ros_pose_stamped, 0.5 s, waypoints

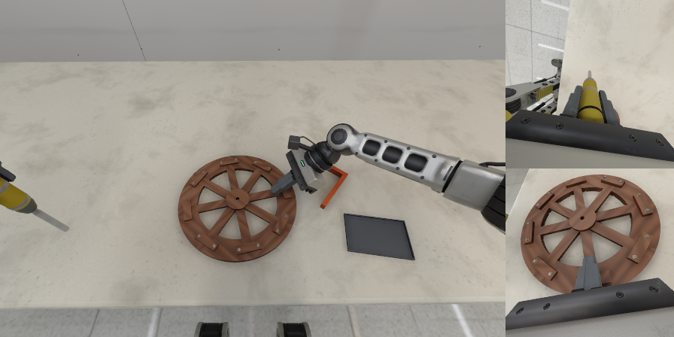R 434 -63 26, -15 66 -73, 97 23 1, 0. L 289 375 263, 0 0 -100, 100 4 0, 30. Base. Head 0 53. Camera 112 0 541, 60 0 -80, 0 -100 0
right_pose: {position: {x: 0.4337, y: -0.0635, z: 0.0264}, orientation: {x: -0.575, y: -0.732, z: -0.229, w: 0.285}}
right_gripper: {position: 0.0000}
left_pose: {position: {x: 0.2893, y: 0.3753, z: 0.2635}, orientation: {x: 0.695, y: 0.719, z: -0.001, w: 0.002}}
left_gripper: {position: 0.0295}
base: {forward: 0.0000, left: 0.0000, turn_left: 0.000}
head: {pan: 0.001, tilt: 0.925}

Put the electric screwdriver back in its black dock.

right_pose: {position: {x: 0.4316, y: -0.0644, z: 0.0155}, orientation: {x: -0.577, y: -0.733, z: -0.222, w: 0.281}}
right_gripper: {position: 0.0003}
left_pose: {position: {x: 0.2839, y: 0.4823, z: 0.2825}, orientation: {x: 0.695, y: 0.719, z: -0.001, w: 0.000}}
left_gripper: {position: 0.0196}
base: {forward: -0.0001, left: 0.0000, turn_left: 0.000}
head: {pan: 0.000, tilt: 0.925}
